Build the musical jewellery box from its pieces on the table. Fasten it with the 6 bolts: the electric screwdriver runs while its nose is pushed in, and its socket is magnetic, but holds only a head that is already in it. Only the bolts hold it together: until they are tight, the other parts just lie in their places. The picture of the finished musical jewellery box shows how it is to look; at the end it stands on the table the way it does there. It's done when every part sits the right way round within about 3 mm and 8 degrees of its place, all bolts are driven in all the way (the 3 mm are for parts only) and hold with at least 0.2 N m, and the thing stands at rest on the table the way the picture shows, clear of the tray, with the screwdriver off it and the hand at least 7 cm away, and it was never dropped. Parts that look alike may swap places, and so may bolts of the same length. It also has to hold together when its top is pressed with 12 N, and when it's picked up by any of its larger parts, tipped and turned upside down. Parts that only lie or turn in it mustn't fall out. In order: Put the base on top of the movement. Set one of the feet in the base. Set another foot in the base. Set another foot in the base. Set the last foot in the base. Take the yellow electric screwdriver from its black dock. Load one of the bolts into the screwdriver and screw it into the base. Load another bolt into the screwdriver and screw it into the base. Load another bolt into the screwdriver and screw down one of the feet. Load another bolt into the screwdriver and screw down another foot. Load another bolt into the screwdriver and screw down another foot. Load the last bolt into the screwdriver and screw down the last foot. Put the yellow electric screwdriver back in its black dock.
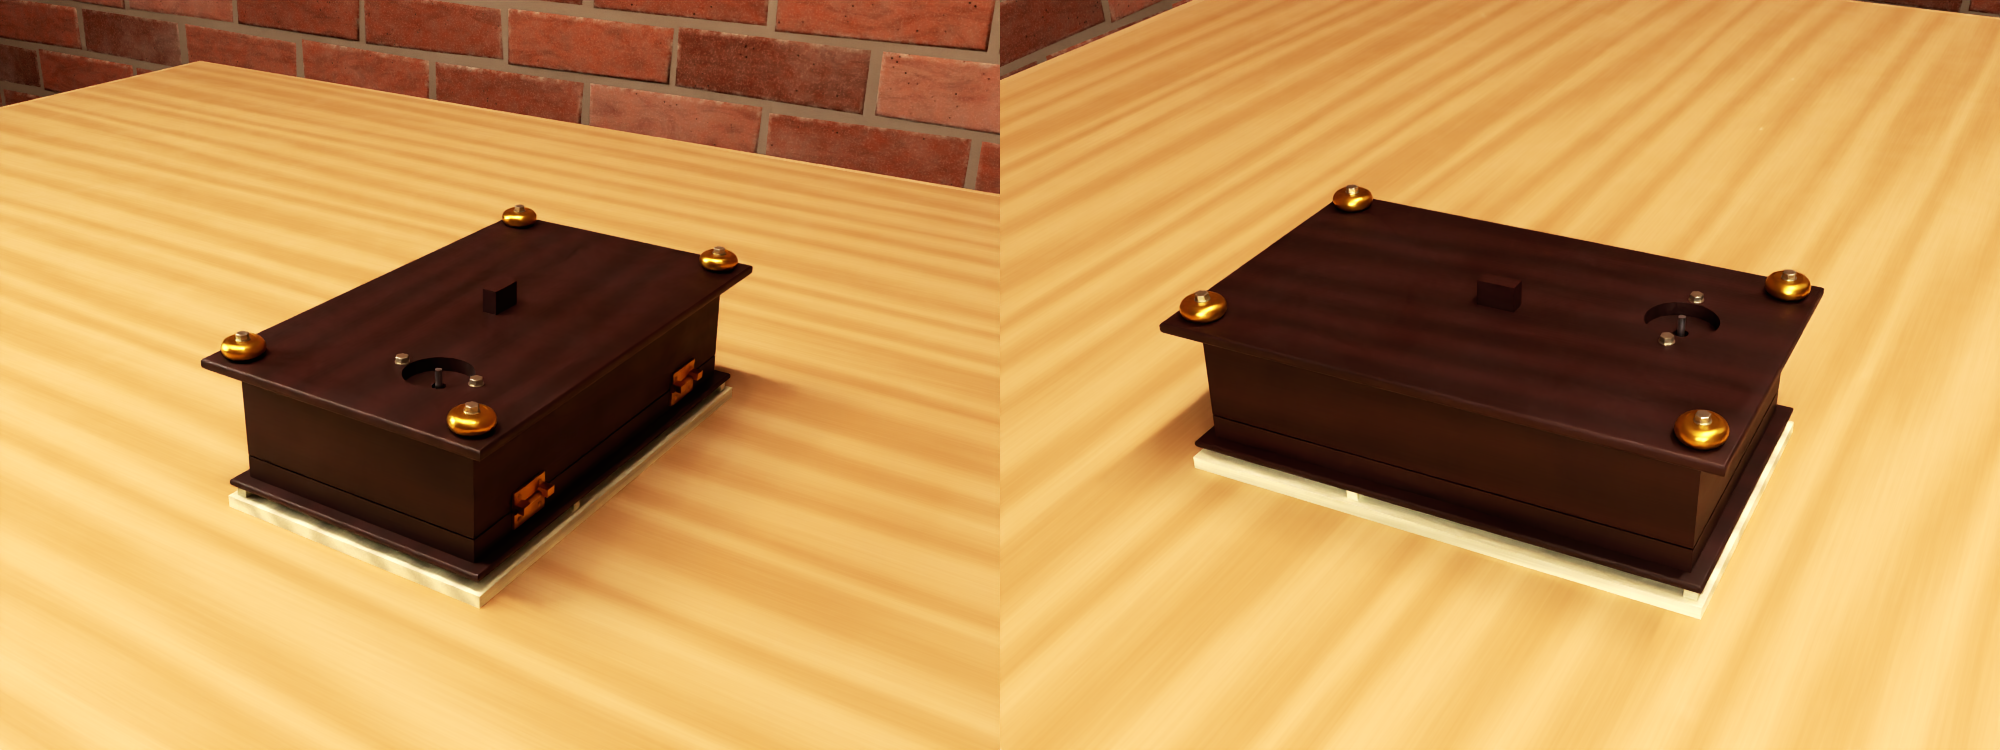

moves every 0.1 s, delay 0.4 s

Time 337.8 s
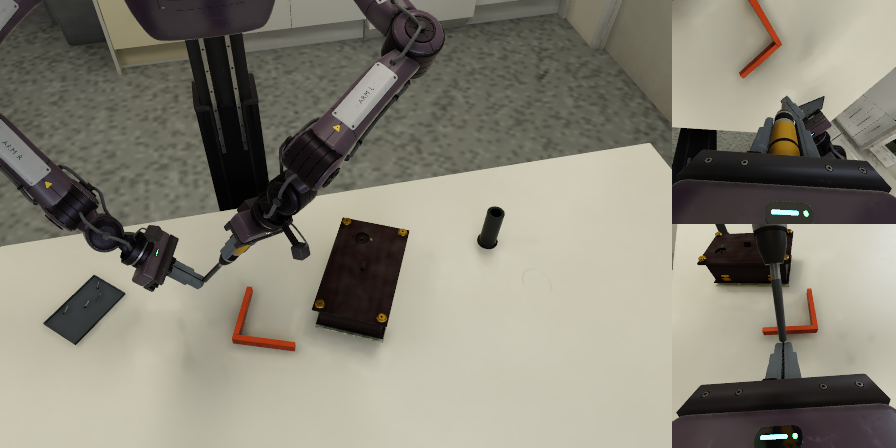C550 R432753415573568493490500401001e341644444 L452723414444582505435459436030e534646468

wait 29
R500499501500500500514
R500499501500500500510
hold
hold
L500498501
hold
hold
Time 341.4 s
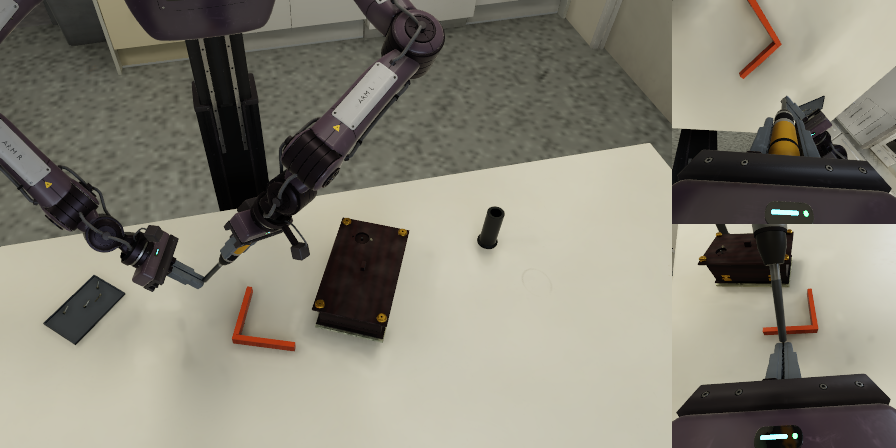C550 R432753415573568493490500401012e341644444 L452723414444582506435460436030e534646468

R495496502 L503494501
R488491503 L507489501
R478487504503504502500 L515484503
R469486504507509504500 L521481507500500498500
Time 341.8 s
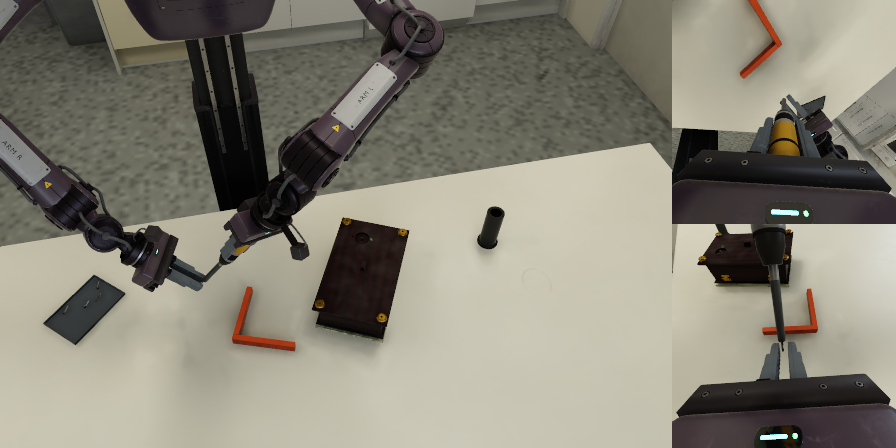C550 R432753415573568493490500401011e341644444 L452723414444583506435460436030e534646468

R464490504513517508500 L528482514499500494500
R463495504519524511500 L534485520499500491500e521483511
R464498504520528512500 L537488523499500489500
R463500504518530513500 L538490524499500488500
